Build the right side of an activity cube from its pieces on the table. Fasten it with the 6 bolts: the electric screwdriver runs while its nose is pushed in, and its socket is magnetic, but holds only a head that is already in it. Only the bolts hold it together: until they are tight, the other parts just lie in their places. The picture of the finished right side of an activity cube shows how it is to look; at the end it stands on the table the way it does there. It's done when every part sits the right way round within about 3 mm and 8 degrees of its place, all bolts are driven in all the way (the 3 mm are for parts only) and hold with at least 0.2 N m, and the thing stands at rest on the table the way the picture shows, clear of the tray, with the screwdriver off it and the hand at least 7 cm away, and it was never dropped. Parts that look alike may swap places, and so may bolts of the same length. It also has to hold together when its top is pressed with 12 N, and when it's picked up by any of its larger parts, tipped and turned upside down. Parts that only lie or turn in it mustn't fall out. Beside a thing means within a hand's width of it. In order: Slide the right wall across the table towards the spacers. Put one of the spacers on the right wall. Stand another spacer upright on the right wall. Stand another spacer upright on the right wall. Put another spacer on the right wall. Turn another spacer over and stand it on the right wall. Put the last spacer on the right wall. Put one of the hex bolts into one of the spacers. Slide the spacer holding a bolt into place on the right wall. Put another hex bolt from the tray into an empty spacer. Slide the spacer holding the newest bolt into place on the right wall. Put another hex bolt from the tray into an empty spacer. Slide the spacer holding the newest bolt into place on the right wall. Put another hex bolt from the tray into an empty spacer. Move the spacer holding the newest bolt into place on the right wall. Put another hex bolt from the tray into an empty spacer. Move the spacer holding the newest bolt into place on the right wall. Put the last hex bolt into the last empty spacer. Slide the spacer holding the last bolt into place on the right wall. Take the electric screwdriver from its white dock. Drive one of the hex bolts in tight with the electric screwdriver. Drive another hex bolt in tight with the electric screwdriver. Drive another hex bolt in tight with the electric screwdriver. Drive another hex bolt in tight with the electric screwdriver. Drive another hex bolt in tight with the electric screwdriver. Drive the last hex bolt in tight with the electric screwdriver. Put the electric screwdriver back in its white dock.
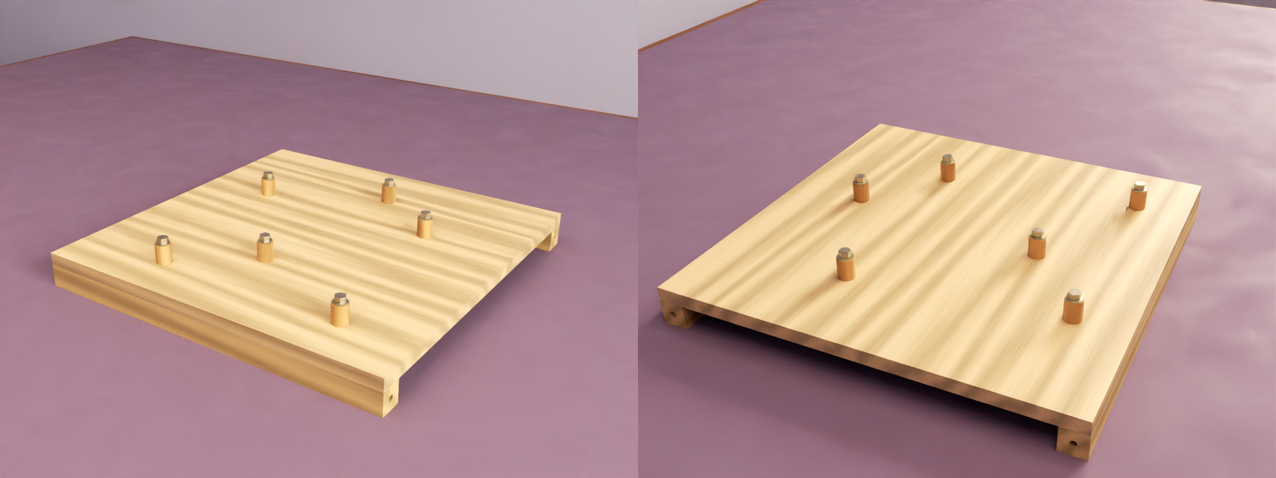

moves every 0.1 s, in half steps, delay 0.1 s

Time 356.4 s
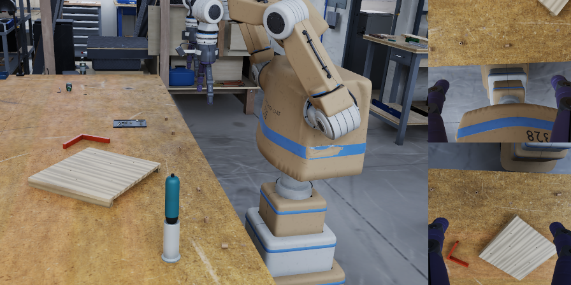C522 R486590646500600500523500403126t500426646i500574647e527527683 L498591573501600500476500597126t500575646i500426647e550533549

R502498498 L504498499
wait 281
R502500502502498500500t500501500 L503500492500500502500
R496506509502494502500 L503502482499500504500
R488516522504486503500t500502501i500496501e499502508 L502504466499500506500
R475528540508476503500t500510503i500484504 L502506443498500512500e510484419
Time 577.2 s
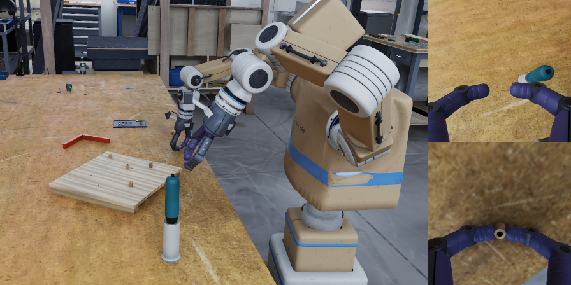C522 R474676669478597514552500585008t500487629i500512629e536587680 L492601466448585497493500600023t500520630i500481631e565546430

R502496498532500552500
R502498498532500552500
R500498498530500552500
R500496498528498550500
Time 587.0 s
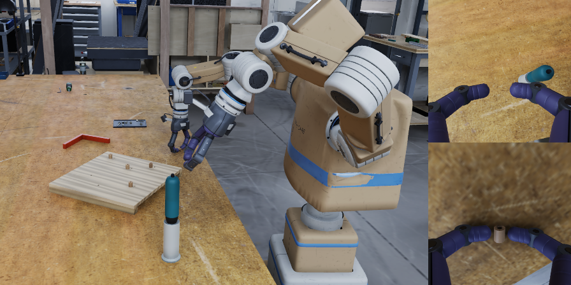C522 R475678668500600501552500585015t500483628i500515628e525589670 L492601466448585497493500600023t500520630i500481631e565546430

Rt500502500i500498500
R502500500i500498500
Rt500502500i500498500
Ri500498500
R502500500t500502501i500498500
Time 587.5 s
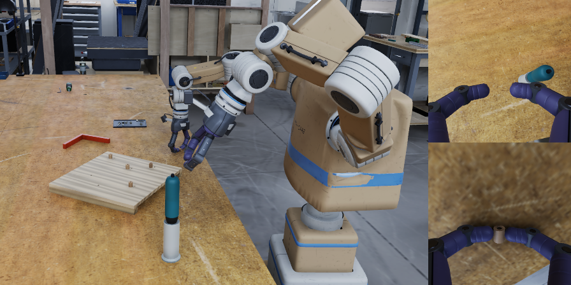C522 R475678668500600501552500585011t500485628i500513628e525589670 L492601466447585497493500600023t500520630i500481631e565546430

hold
Ri500498500
R504502500
Ri500499500
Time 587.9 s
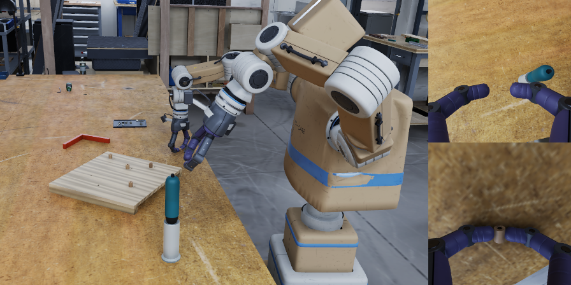C522 R474678668500600501552500585010t500486628i500513629e525589670 L492601466447585497493500600023t500520630i500481631e565546430

R504500502i500498500
Rt500502500
Ri500497499
hold
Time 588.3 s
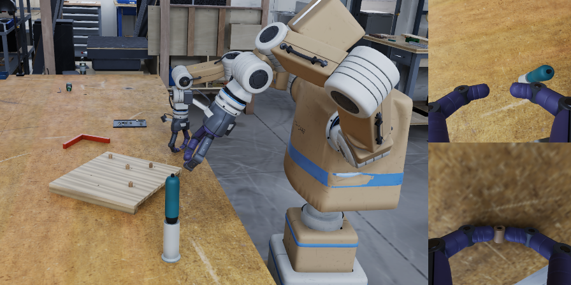C522 R475678668500600501552500585009t500486628i500512629e525589670 L492601466448585497493500600023t500520630i500481631e565546430

hold
hold
Rt500502500
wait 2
Re496518496
hold
Rt500502500
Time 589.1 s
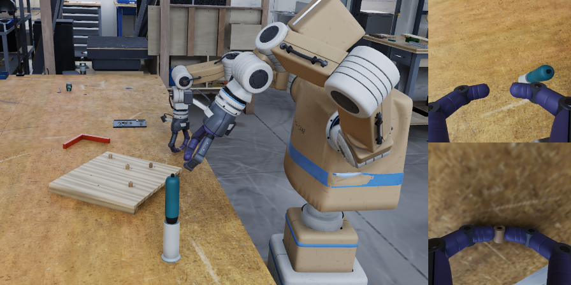C522 R475678668500600501552500585009t500487628i500512629e525591670 L492601466447585497493500600023t500520630i500481631e565545430

hold
Ri500498500
Rt500501500
Ri500499500
Rt500501501
R502500500
R502496500t500500501i500500501
R504490500
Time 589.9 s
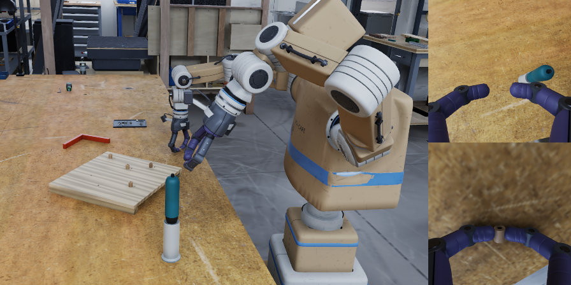C522 R475678668500600501552500585010t500487629i500513629e525591670 L492601466447585497493500600023t500520630i500481631e565546430

R504486500504502506500i500499500
R502486498510502514500t500501500
R502490498516502524500
R502494500520502532500
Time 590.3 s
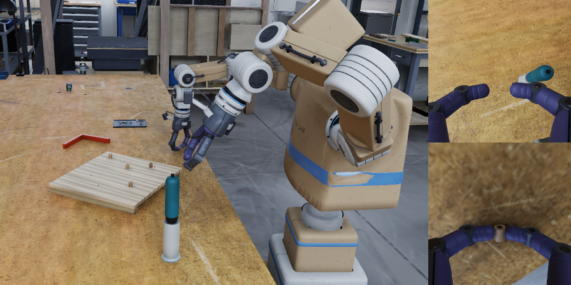C522 R474676669491599507553499585010t500486630i500513630e530590675 L492601466448585497493500600023t500520630i500481631e565546430

R502496500524504536500
R502496498526504540500
R502496498524504542500
R502496498524502540500
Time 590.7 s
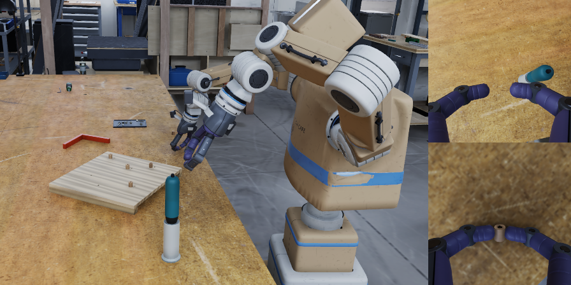C522 R473675669465590525556499583010t500487630i500513630e538592682 L492601466448585497493500600023t500520630i500481631e565546430

R502498500522502534500e508510506
R502498498518502528500
R504500498510502518500
R504504498504500510500
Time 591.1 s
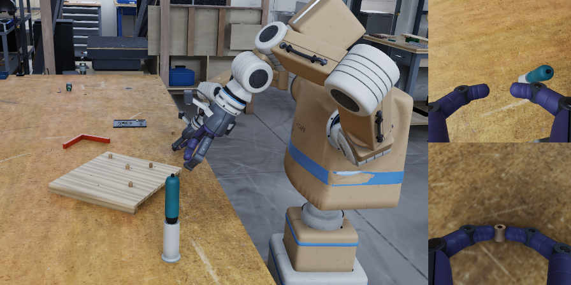C522 R473675669449578536557500582010t500487630i500513630e539594683 L492601466448585497493500600023t500520630i500481631e565545430

R504504500
R506502498
R506500496
R508500496
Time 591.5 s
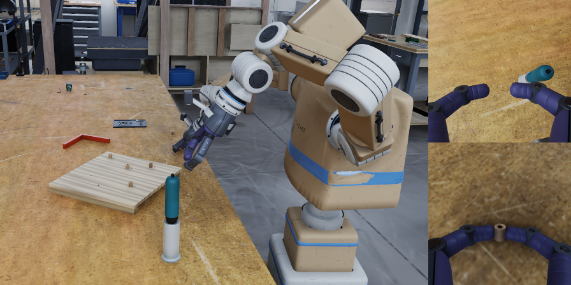C522 R473676669447577536557501582010t500487630i500513630e540595683 L492601466448585497493500600023t500520630i500481631e565545430

R508500496
R508500496
R508500496
R508498496
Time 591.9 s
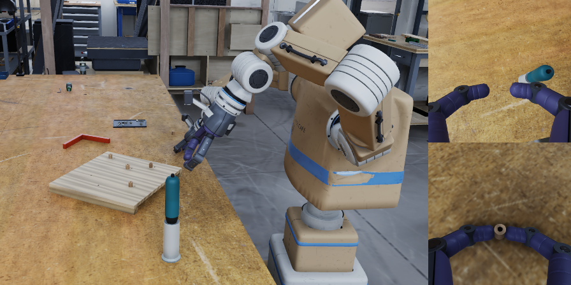C522 R475677668447577536557501582010t500487630i500513630e540595683 L492601466448585497493500600023t500520630i500481631e565545430

Ri500499500
Rt500498500i500502500
R502498500502500500500t500496500i500504500
Rt500496500i500504500
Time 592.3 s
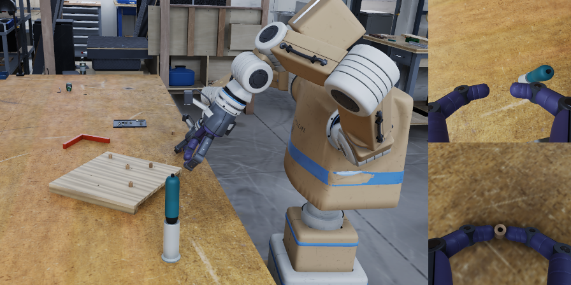C522 R475677668447577536557500582013t500485629i500515630e540595683 L492601466448585497493500600023t500520630i500481631e565545430

hold
Rt500498501
Rt500498501
Ri500501500
Rt500498501
R500498498502500504500
R500496500506500510500
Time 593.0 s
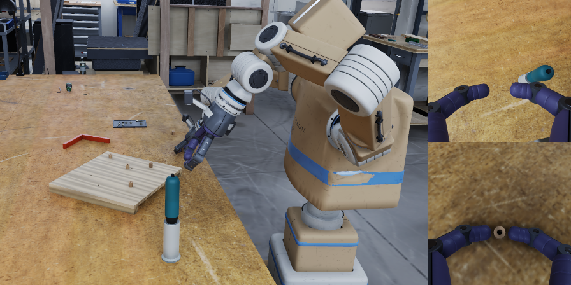C522 R475677668446576537557500582019t500482629i500517630e540595683 L492601466448585497493500600023t500520630i500481631e565545430

R502496500510500516500
R500494500514500520500
R500494498512500518500
R502494500508500510500
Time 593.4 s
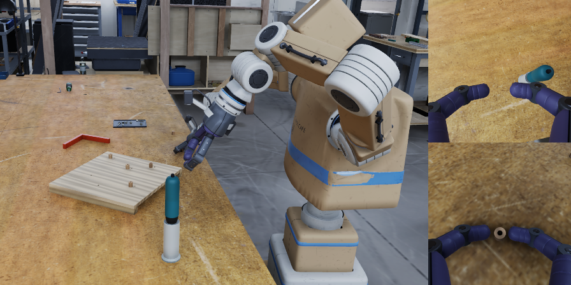C522 R475676668438566542557500582020t500481630i500518630e539598682 L492601466448585497493500600023t500520630i500481631e565545430

hold
hold
Ri500500501
hold
hold
Rt500501500
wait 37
R502498498500496500500
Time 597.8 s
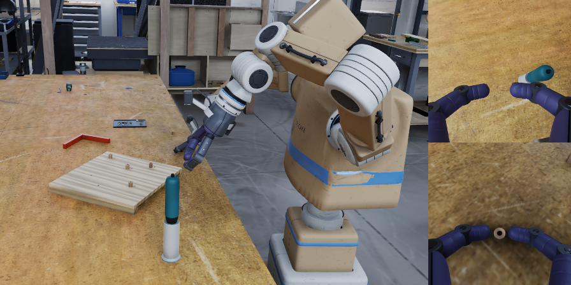C522 R475676669437564543557500582020t500482630i500518631e539598682 L492601466448585497493500600023t500520630i500481631e565545430

R502498498500490502500t500502500i500497500
R502496500500490502500t500501499i500497499
Rt500503498i500494497
Rt500503498
